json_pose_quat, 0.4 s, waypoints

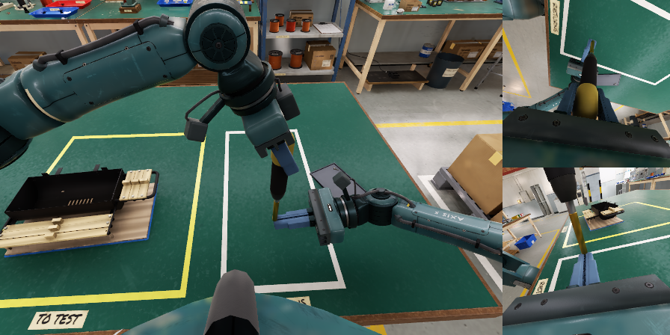R 392 -81 81, 1 98 -20, 100 -1 0, 2. L 394 -77 268, 4 -44 -90, 99 10 -1, 35. Base. Camera 111 -5 533, 70 -4 -71, -6 -100 0
{"right": {"position": [0.392, -0.081, 0.081], "rotation": [0.446, -0.551, -0.545, -0.447], "gripper": 0.002}, "left": {"position": [0.394, -0.077, 0.268], "rotation": [0.166, 0.653, 0.723, -0.153], "gripper": 0.035}, "base": [0.000, 0.000, 0.000]}

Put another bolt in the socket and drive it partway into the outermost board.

{"right": {"position": [0.392, -0.081, 0.080], "rotation": [0.444, -0.553, -0.547, -0.445], "gripper": 0.017}, "left": {"position": [0.393, -0.077, 0.269], "rotation": [0.166, 0.652, 0.723, -0.153], "gripper": 0.000}}
